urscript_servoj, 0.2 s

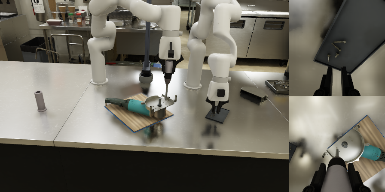R joints 39 21 16 83 -15 70 57, 468 123 283, 19 1 -98, 0 -100 -1, 38. L joints 83 -8 -97 153 -19 15 -176, 453 394 60, 21 0 -98, 0 100 0, 15. Camera 1468 48 674, -88 -3 -48, -5 100 3
servoj([0.6723, 0.3697, 0.2717, 1.4535, -0.2588, 1.2205, 0.9962]) # right
rq_move(148) # right
servoj([1.4450, -0.1351, -1.6845, 2.6780, -0.3348, 0.2534, -3.0797]) # left
rq_move(212) # left

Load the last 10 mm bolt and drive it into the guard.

servoj([0.6725, 0.3677, 0.2719, 1.4473, -0.2578, 1.2266, 0.9953]) # right
rq_move(255) # right
servoj([1.4434, -0.1351, -1.6829, 2.6780, -0.3347, 0.2535, -3.0797]) # left
